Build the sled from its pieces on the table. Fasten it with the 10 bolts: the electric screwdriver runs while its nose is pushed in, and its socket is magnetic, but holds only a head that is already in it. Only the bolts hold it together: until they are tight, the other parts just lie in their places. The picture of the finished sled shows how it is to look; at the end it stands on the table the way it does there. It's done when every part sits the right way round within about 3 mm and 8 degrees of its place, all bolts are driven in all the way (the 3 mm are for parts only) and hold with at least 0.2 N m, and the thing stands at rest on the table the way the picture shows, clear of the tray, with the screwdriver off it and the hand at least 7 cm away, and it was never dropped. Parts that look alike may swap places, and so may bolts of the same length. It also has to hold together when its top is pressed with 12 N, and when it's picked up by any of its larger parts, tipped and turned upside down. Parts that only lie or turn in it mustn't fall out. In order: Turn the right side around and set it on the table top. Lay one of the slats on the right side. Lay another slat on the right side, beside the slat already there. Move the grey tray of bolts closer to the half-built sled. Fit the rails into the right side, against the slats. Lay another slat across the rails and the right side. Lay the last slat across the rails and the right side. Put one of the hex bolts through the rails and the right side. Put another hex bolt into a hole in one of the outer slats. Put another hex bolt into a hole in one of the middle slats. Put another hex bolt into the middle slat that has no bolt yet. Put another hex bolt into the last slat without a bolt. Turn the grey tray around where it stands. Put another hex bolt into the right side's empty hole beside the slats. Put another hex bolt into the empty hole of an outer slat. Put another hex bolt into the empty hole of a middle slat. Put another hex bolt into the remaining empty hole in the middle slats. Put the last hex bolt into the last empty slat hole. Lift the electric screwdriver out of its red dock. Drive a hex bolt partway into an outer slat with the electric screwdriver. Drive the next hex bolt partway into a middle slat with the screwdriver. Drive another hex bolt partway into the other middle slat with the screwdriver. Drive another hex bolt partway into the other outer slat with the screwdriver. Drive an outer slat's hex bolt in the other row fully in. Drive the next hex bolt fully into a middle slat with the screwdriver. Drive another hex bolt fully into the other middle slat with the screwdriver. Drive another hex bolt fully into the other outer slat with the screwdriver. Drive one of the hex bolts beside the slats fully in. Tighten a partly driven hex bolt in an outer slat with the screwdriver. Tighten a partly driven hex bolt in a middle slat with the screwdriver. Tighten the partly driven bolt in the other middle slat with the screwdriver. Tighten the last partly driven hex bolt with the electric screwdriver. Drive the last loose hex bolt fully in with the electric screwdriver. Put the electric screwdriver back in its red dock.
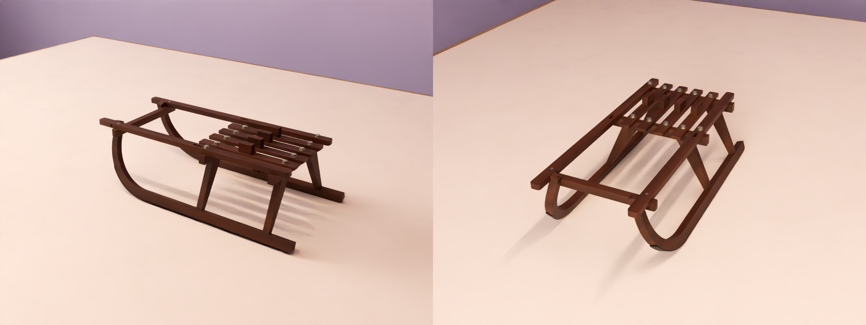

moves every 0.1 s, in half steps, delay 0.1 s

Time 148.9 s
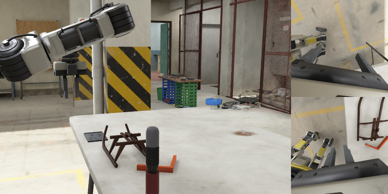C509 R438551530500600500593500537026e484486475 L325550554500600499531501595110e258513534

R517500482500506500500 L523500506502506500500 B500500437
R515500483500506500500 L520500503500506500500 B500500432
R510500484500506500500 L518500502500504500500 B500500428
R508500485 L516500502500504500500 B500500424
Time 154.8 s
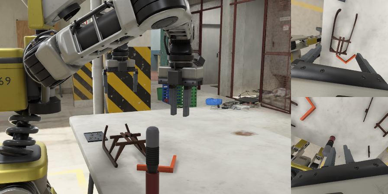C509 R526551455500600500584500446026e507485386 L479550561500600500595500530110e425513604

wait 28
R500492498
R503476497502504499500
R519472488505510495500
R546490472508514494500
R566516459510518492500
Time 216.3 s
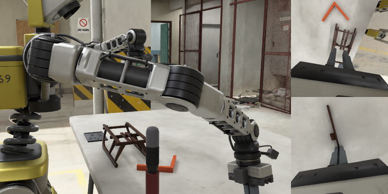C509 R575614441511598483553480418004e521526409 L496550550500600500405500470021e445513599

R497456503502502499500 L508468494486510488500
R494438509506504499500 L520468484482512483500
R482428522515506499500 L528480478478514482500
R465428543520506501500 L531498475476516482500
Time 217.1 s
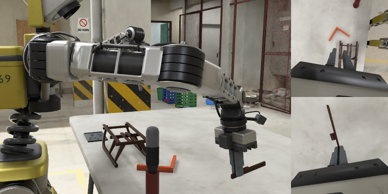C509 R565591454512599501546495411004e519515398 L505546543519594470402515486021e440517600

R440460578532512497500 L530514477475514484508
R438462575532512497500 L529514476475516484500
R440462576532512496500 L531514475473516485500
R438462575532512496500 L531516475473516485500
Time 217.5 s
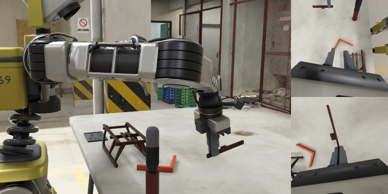C509 R552582471515596522538515409004e517512393 L512549538526583451404526493029e438523600

R438462575530510495500 L533516473475516486500e506526491
R441462574530510495500 L534516469472516487500
R440464576530512495500 L533520465474514487500
R440466576528512495500 L532526461476514488500
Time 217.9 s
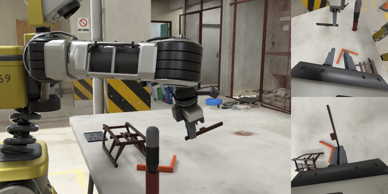C509 R539574487522588543531535412004e517512393 L519552532526568432406535499029e440530598

R441468574526510494500e514512536 L529528458482510491500
R441478570522508495500 L523530456
R453496558517506496500 L515526463
R467522541515506498500 L508518475
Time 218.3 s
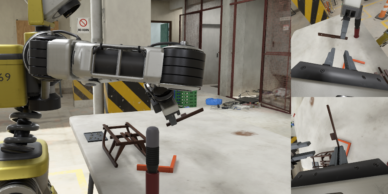C509 R525567503529577557527550418004e520516401 L525558522525557422409541501029e446537593

R482532524511504497500 L503510486
R491528510507502498500 L501504494
R497518503e500512502
hold
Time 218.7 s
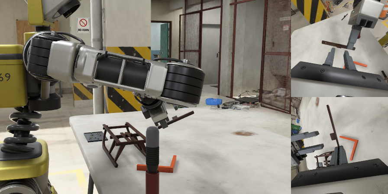C509 R520572510532572562525557421004e520525406 L527561519525557422409541500029e448538591

R500502498500500500500
hold
hold
R500500500
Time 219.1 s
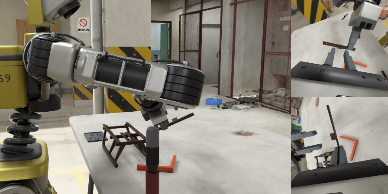C509 R520573510532571562525557422004e520525406 L527561519525557422409541500029e448539591

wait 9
L501504494
L504514484
L507520479
L506522475
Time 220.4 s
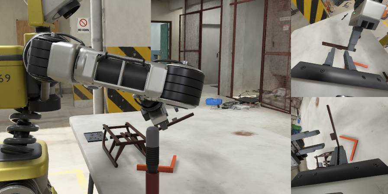C509 R520573510532571562525557422004e520525406 L527563517525557422409541501029e448539591

L506520477
L507516481500500498500
L506512485
L505510487
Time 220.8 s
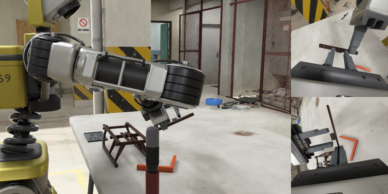C509 R520573510532571562525557422004e520525406 L529567512526557422409542501029e451542588

L505508489
L501504494
hold
hold
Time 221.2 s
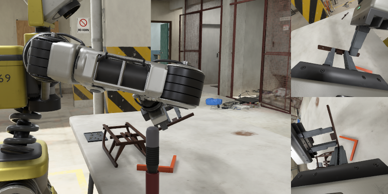C509 R520573510532571562525557422004e520525406 L529568510526557422409542501029e452543587

L500500500500500500471
hold
hold
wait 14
R500500500500500500515
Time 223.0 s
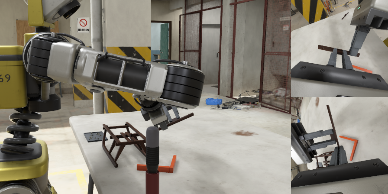C509 R520573510532571562525557422004e520525406 L530568510526557422409542501017e452543587

R500500500500500500513
hold
hold
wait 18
R496490493
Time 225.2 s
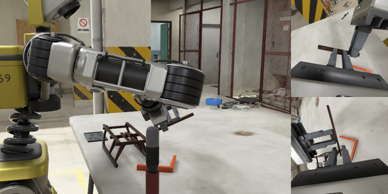C509 R520573510532571562525557422017e520525406 L529568510526557422409542501017e452543587

R490478481
R488462474498498500500
R486448472496494501500e498454475
R494438468488488505500
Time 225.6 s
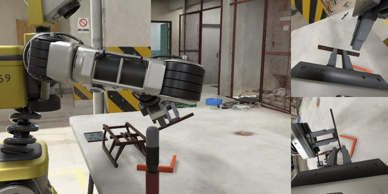C509 R518567505531572562526556422017e520522403 L529568510526557422409542501017e452543587

R503434464480480507500
R509442457478474507500 L498488500502502500500
R511456447478472507500 L498472501505508503500
R511470441476472506500 L485462513513514505500
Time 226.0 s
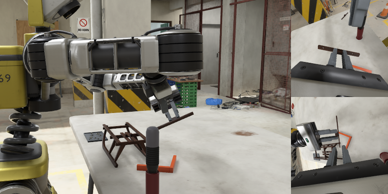C509 R519553495517583554538545419017e517505393 L529565510523559422409541504017e453541587

R511478441474472506500 L465462524519522507500
R510480443474472504500 L452478536523526506500
R508480444477472502500 L447500538523526506500
R510482443475474502500 L448514537523526506500
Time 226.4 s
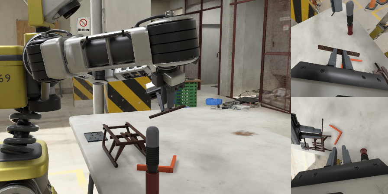C509 R521549483506591541552533421017e514502389 L521560516509570429409536523017e454535589

R510482443473474502500 L450518535524528504500
R512482441475474500500 L454518536524528502500
R511484441476472498500e492482492 L456518535525526500500
R511486437474472496500 L455518532525526498500
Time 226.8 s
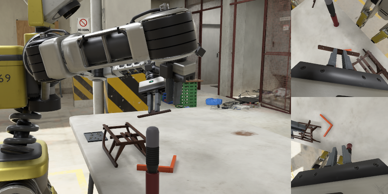C509 R523545470498597524567519429017e512499387 L510564524494582443416527547017e452531592

R512488433474474496500 L455518532523526498500
R511508441476476496500 L457518533524526496500
R509532457481478495500 L457516533524526494500
R504540476484484496500 L454516534522526493500
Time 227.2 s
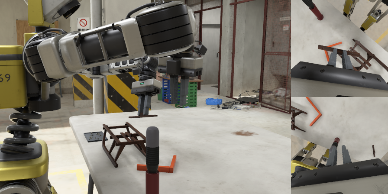C509 R526545457499600506581505441017e510497384 L500568531488591461428519567017e450528594

R500532492490490498500 L454518534522528493500
R500518500 L454520534523526491500
L454520534521526489500
R500502500 L453526534519526488500
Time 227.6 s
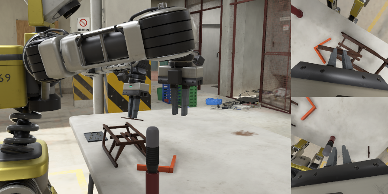C509 R526550455500600500585500447017e511499384 L490572539488597480445511583017e444527597

L454532534520526486500
R500500500 L462544528518526486500
L470556519515524487500
L483554512513516489500
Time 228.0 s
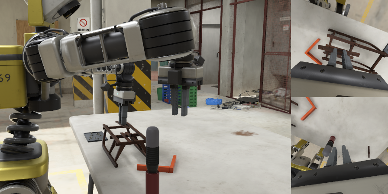C509 R526551455500600500585500447017e511499384 L481581545496600495463503593017e435527600

L493544504508510492500
L498534501503506497500
L500526500
L500516502
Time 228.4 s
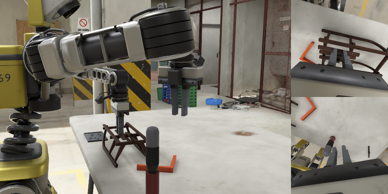C509 R526550455500600500584500447017e511499384 L479590546500600501470500595017e432530600

L500506500
hold
hold
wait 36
L500504500
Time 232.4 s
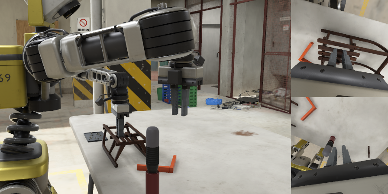C509 R526550455500600500584500447017e511499384 L479591546500600500470500595017e432530600

L502506500
L502506500e501494502
hold
L500502500
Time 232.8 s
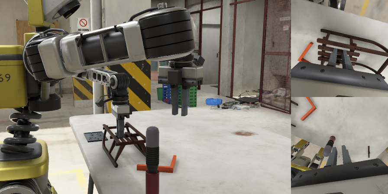C509 R526550455500600500584500447017e511499384 L480592547500600500470500595017e432530600

hold
L500502500
L500502498
hold
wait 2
